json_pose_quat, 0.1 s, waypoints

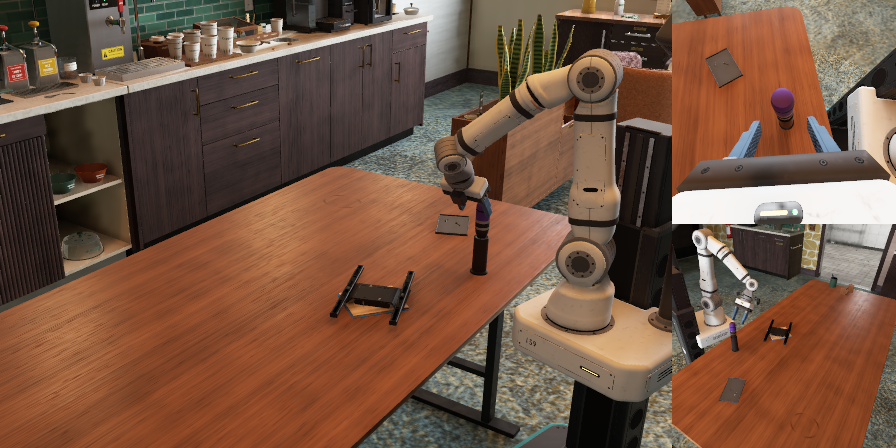R 54 -333 198, -60 -12 -79, -20 98 0, 66. Base. Camera 1498 866 930, -59 -71 -39, -77 64 0
{"arm": {"position": [0.054, -0.333, 0.198], "rotation": [0.323, 0.094, -0.941, 0.032], "gripper": 0.066}, "base": [0.000, 0.000, 0.000]}

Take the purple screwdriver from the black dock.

{"arm": {"position": [0.045, -0.336, 0.188]}}
